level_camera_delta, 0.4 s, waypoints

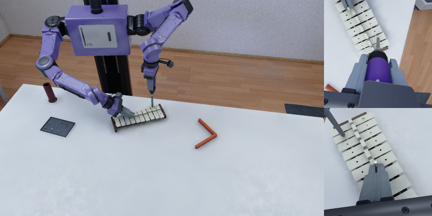R -168 992 915, 75 67 1, 2 -1 -100, 2. L -59 849 984, -3 100 1, 25 0 97, 37. Base. Camera 1040, -1 72 70, 100 1 0

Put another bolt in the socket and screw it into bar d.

R501504500500500501498 L499501501499500499490
